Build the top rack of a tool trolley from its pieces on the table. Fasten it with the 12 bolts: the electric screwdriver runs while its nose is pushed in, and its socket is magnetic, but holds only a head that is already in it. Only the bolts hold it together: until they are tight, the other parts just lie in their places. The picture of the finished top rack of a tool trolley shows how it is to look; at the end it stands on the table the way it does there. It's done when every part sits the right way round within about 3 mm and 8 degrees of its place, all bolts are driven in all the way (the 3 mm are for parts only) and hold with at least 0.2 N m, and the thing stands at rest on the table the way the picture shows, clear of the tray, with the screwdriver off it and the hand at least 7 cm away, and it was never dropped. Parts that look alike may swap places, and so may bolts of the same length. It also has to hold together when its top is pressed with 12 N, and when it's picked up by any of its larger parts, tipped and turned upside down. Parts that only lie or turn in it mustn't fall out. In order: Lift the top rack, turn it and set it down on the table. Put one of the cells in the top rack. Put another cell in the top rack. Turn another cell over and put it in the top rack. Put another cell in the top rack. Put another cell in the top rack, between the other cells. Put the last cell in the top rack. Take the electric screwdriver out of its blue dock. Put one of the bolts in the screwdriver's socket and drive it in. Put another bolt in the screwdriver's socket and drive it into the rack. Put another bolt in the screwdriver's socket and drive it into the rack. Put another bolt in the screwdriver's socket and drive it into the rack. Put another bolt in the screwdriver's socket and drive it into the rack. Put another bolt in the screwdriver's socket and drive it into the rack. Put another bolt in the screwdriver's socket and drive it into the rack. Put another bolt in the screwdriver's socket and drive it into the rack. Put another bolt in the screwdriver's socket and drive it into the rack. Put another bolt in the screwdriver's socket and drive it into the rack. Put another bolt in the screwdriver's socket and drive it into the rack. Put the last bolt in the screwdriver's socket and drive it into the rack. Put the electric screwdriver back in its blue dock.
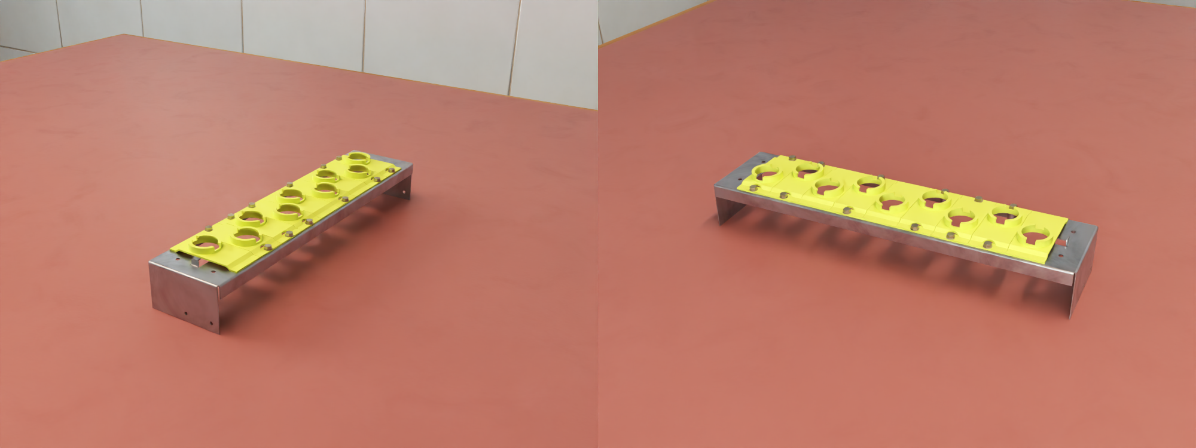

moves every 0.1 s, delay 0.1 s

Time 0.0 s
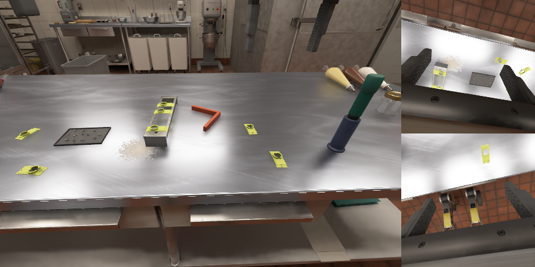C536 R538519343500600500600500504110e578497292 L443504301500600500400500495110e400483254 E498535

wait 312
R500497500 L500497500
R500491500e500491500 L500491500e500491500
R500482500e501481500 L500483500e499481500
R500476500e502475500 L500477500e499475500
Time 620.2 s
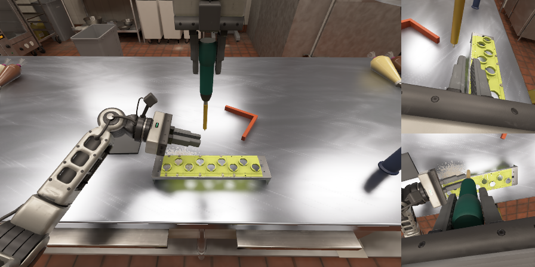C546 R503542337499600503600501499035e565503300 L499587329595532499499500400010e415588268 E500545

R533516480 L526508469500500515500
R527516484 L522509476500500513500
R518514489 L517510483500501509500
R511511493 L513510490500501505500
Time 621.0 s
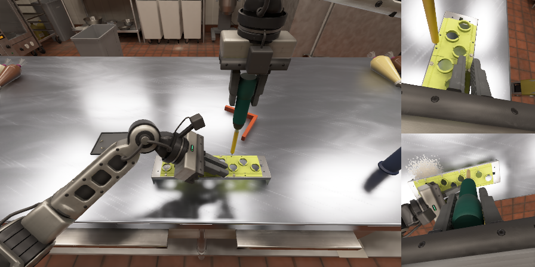C546 R520553327499600502600501499035e585510296 L514595313582557499498500400010e418589269 E500545

hold
hold
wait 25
R500500500
R500502500
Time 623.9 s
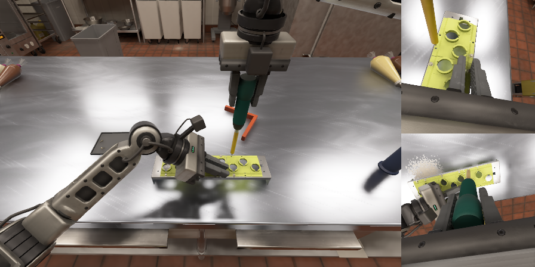C546 R520553327499600502600501499035e586510296 L515595313582557499499500400010e418589269 E500545

R500503500
R500503500
R500502500
R500502500
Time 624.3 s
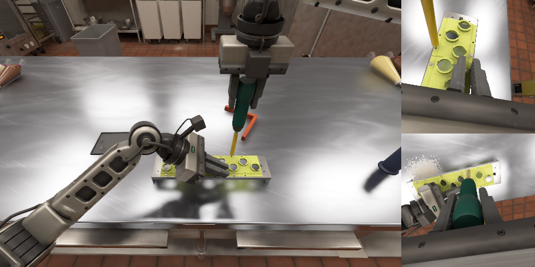C546 R520555327499600502600501499035e586511296 L515595313582557499499500400010e418589269 E500545

R500502500
R500502500
R500502500
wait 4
Re499513504
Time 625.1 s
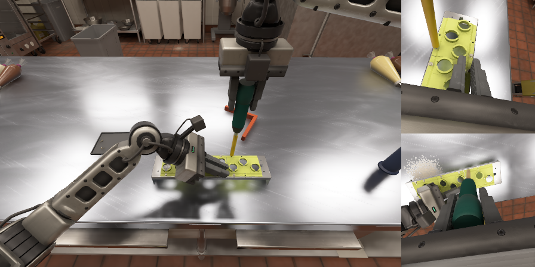C546 R520556327499600502600501499035e586511296 L515595313582557499499500400010e418589269 E500545

hold
hold
hold
L499502500
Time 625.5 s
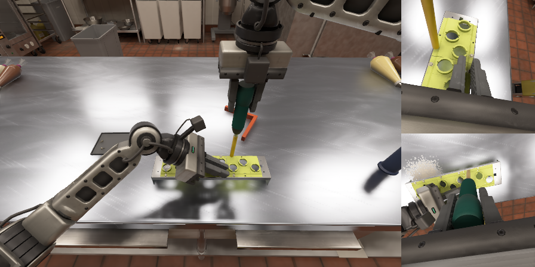C546 R520557327499600502600501499035e586515297 L515596313582557499499500400010e418589269 E500545

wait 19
R500500500
R500503500
R500505500
R500506500499500500500
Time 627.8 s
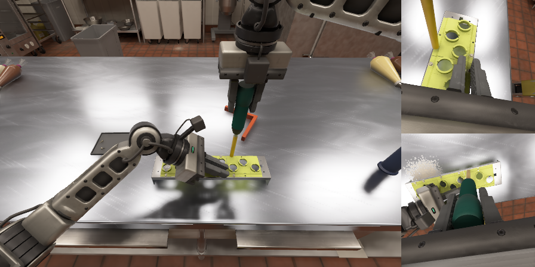C546 R520557327499600503600501499035e586515297 L515596313582557499499500400010e418589269 E500545

hold
hold
R500504500
hold
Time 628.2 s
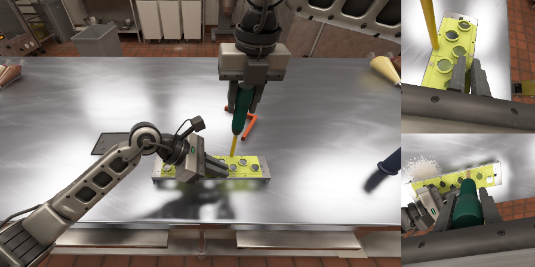C546 R520558327499600502600501499034e586515297 L515596313582557499499500400010e418589269 E500545

R500505500
hold
hold
hold
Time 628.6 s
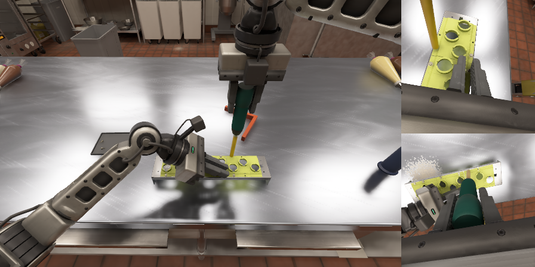C546 R520558327499600502600501499035e586515298 L515596313582557499499500400010e418589269 E500545

R500505500
hold
hold
hold
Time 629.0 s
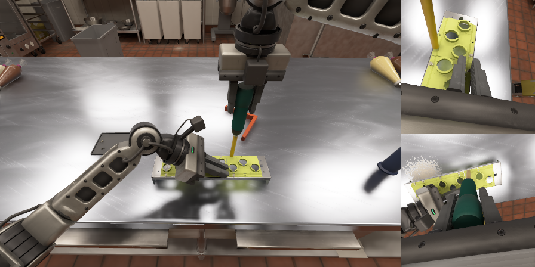C546 R520558327500600502600500499035e586515298 L515596313582557499499500400010e418589269 E500545

R500505500
hold
hold
hold
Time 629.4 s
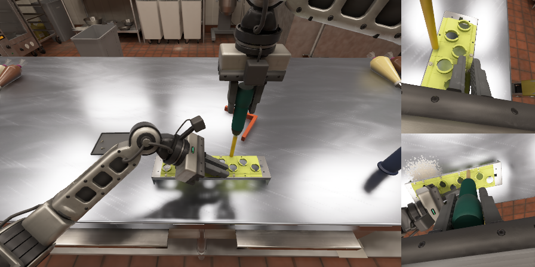C546 R520558327499600503600501499035e586516297 L515596313582557499499500400010e418589269 E500545

R500505500
hold
hold
hold
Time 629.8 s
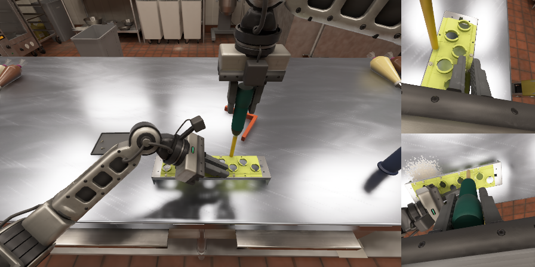C546 R520558327499600502600501499035e586516297 L515596313582557499499500400010e418589269 E500545

hold
R500505500
hold
R500506500
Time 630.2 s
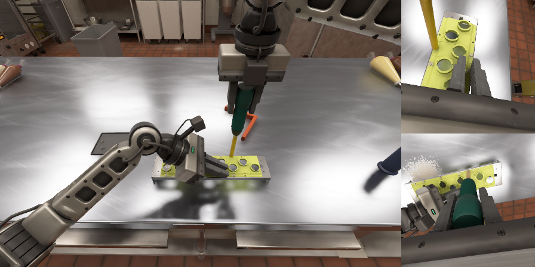C546 R520558327499600502600501499035e586516297 L515596313582557499499500400010e418589269 E500545

hold
hold
hold
hold
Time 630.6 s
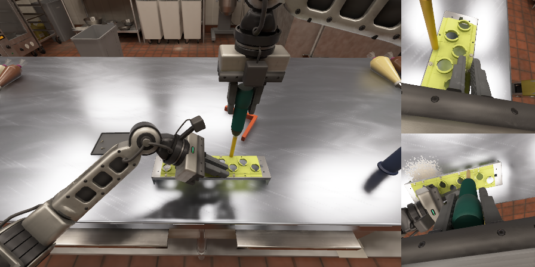C546 R520558327499600502600501499035e586516298 L515596313582557499499500400010e418589269 E500545

hold
hold
hold
hold
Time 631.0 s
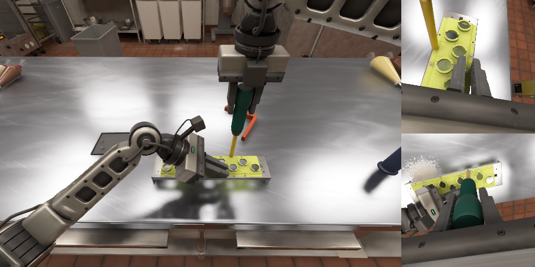C546 R520559327499600502600501499035e586516298 L515596313582557499499500400010e418589269 E500545

hold
hold
Re496536507
hold
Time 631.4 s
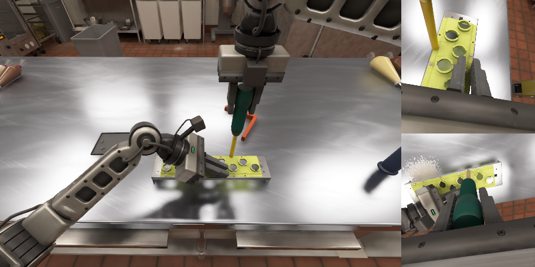C546 R520558327500600503600500499035e585521299 L515596313582557499499500400010e418588269 E500545

R501506500
hold
R500505500
hold
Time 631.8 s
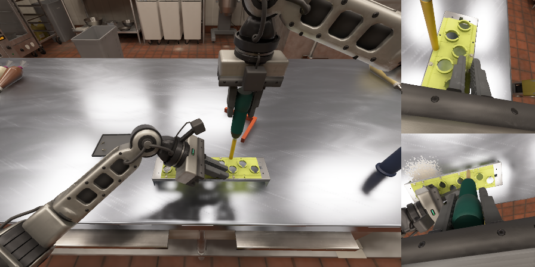C545 R521562327499600503600501500035e586527300 L516599313582557500499500400010e420591268 E500545

hold
hold
R501505500
hold
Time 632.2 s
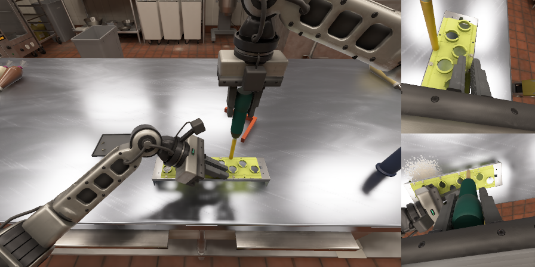C545 R521562327499600502600501500035e586527300 L516599313582557500499500400010e420591268 E500545

hold
R500505500
hold
hold
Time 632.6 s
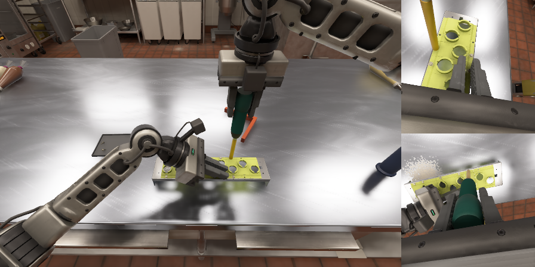C545 R521562327499600502600501500035e586528300 L516599313582557500499500400010e420591268 E500545

hold
hold
hold
hold
Re500506500
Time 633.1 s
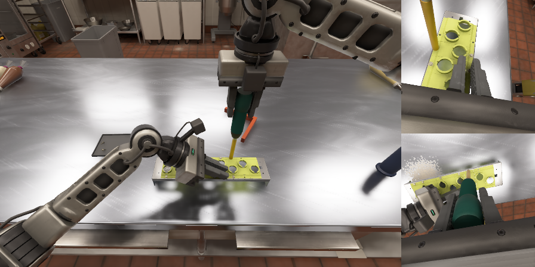C545 R521562327499600502600501500035e586528300 L516599313582557500499500400010e420591268 E500545

Le500500500
hold
hold
hold
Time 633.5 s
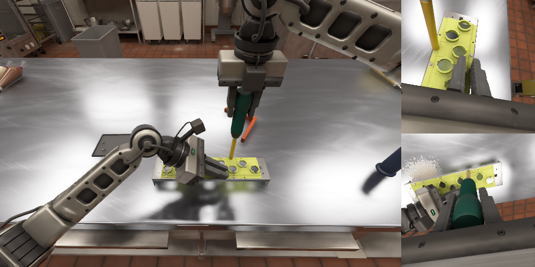C545 R521562327499600502600501500035e586528300 L516599313582557500499500400010e420591268 E500545

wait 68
L500503500
R500504500 L499504500
R500502500e502495499 L499505500
R500499500 L499506500
R501494500e501490498
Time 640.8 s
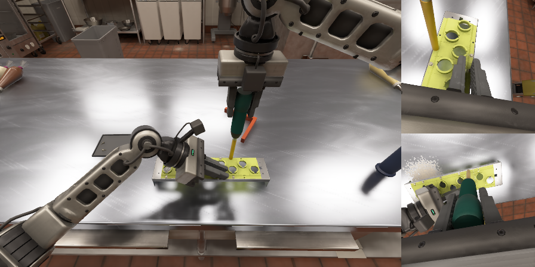C545 R521562327499600502600501500035e586526300 L516599313583556500499501400010e420591267 E500545

R500490501e500486498 L499507500e500503500
R498481504e496480500 L498505500
R494476509e491474500 L498503500
R491474516e485470500 L495497500498499502500
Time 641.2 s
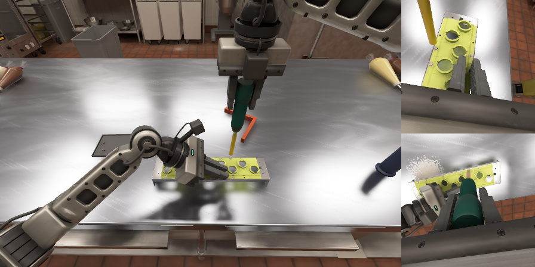C545 R520555329499600502600501500035e584518300 L516599313583556500499501400010e419591268 E500545

R489469522e480468500 L491489501497498502503
R488468522501500500500 L486482503493494503503
R489472520e477479500 L482480504487490505496
R492480515 L476485507481485507500
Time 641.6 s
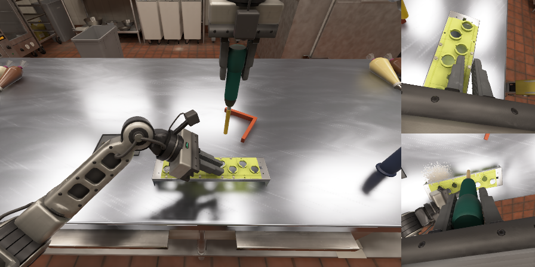C545 R515542338499600502600501500035e574506300 L510593314580560500509489401008e417588270 E500545

R495487509e488487498 L472490509477480508500
R497494504 L469495511475477509500
R499497502 L467498512474475509500
L465501512474473509500
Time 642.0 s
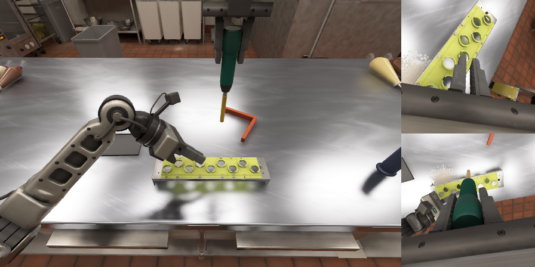C545 R514538341499600502600501500035e571502299 L499589318572569501539462416008e413585272 E500545

L465502512475472510500
L466502512477472510500
L466502512478471509500
L466502512479470509500
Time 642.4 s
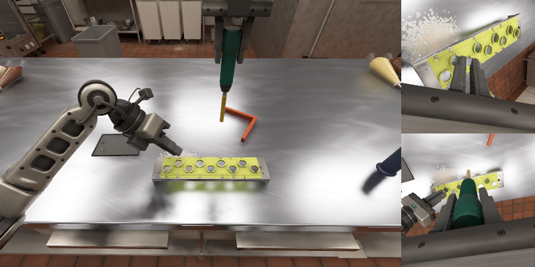C545 R514538341499600502600501500035e571502299 L483590324560580502573446459008e408580274 E500545

L466501512479469510500e495492504
L466501512480468510500
L466502512482468509500e487485504
L465502512484467509500e481479503
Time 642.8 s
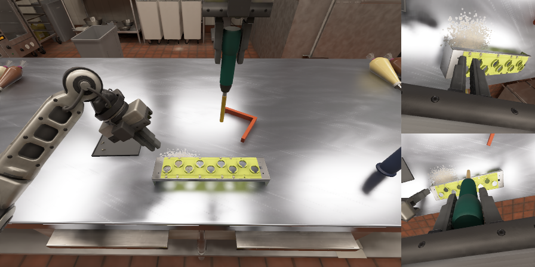C545 R514538341499600502600501500035e571502299 L468591329547588502587453516008e405577275 E500545

L465501511485466509500e482478502
L466501511486466509500e485480503
L466501512487466510500e487481503
L465501512488465510500
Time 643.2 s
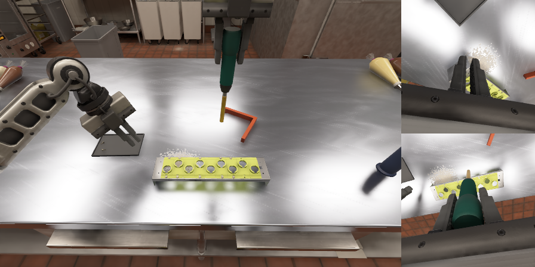C545 R514538341499600502600501500035e571503299 L450592335531595502566477571008e396565277 E500545

L465501511489465509500e491482502
L466503510491465509500
L467504511493464510500
L471510510494464510500
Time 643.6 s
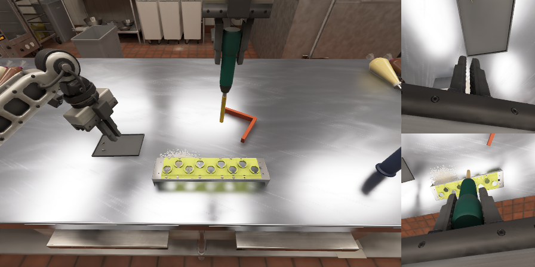C545 R514539341499600502600501500035e571503300 L435593340516599501520495598008e394560278 E500545

L474516509495464509500
L478521507497468508500
L483524505498473508500
L489523503499481506500
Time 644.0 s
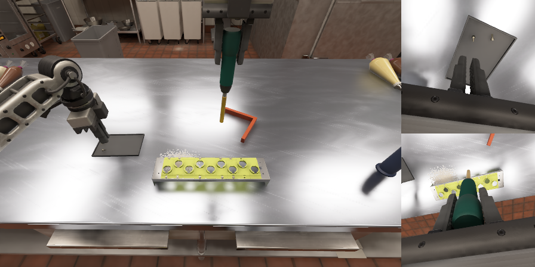C545 R514539341499600502600501500035e571503299 L425602343503600500471501596008e395562278 E500545

L493519502500489503500
L496513501500495502500
L499508500500498501500
hold
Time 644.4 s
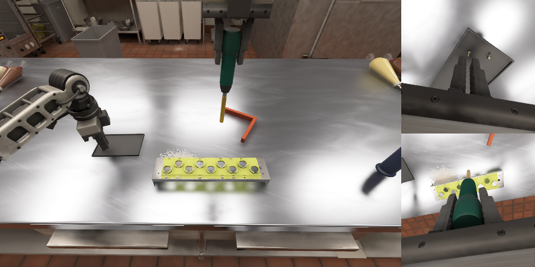C545 R514539341499600502600501500035e571503299 L423608344500600500461500592008e396564278 E500545

L500501500
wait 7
L500501500
L500503499
L500504499
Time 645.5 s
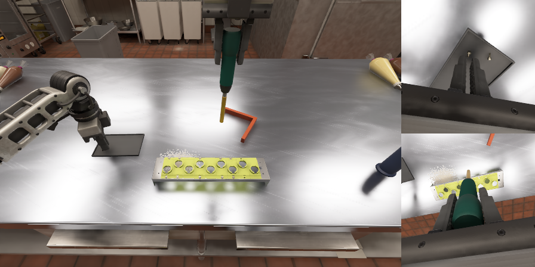C545 R514539341499600502600501500035e571503300 L423609344500600500461500592008e396564277 E500545

L500505500
L500505500
L501505500
hold
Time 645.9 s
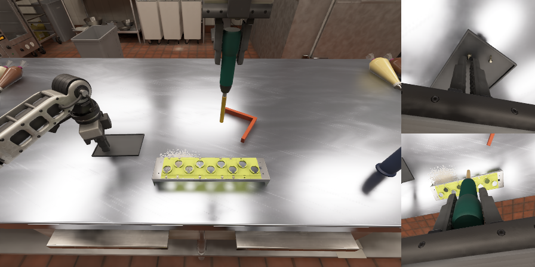C545 R514539341499600502600501500035e571503299 L423611344500600500461500592008e396564277 E500545

L500502499
hold
hold
L500500500
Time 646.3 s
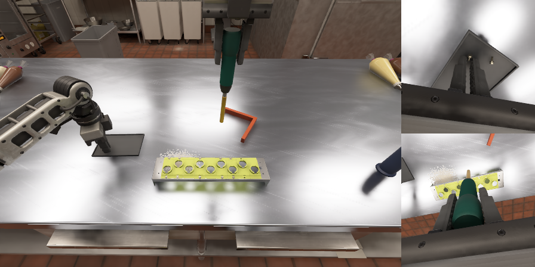C545 R514539341499600502600501500035e571503299 L423612343500600500461500592008e396565277 E500545

hold
hold
L500501500
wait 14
L500501500500500500497
hold
hold
hold
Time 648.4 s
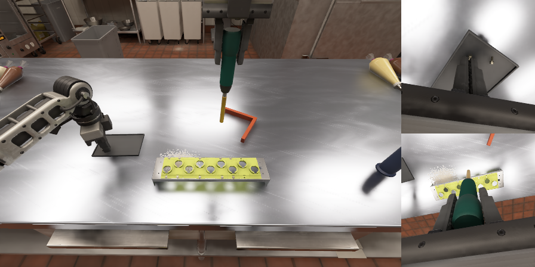C545 R514539341499600502600501500035e571503300 L423612343500600500461500592002e396565277 E500545

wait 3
L500497500
L500492500500501500500
L503487501501504498500
L507485500502509496500
L512485500503516494500
